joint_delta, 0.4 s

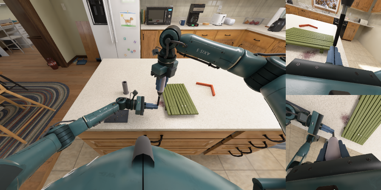R joints 91 27 -79 94 -89 101 29, 469 -89 253, 1 1 -100, 62 -79 0, 33. L joints 41 21 -63 72 -45 47 -96, 470 -78 90, -2 -99 -12, -100 3 0, 1. Torso joints 378. Base. Head 0 45. Camera 111 0 548, 71 0 -71, 0 -100 0

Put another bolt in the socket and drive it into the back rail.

R498501500504499499502467 L499501500503500499500514 B500500500 E499500
